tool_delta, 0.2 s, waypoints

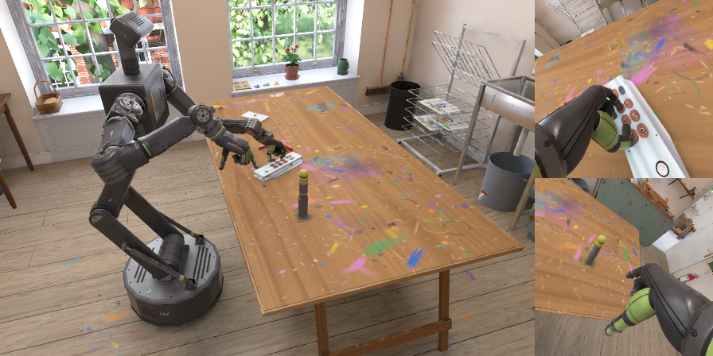R -116 660 1085, 0 100 0, 100 0 1, 72, tips 15 -12 123, 15 106 124, 6 43 74, -10 40 67, -21 39 59. L 22 937 1581, 9 98 -19, -78 -4 -62, 17, tips 17 -24 106, 17 -69 107, 7 -44 74, -10 -40 66, -21 -39 60. Base. Camera 980, -2 55 84, 100 3 0

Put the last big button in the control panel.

R500500500500500500499t500500500i500500500m500500501r500500500l500500501 L500500487500499501501t500500500i500500500m500500499r500500500l500500500 B500500500
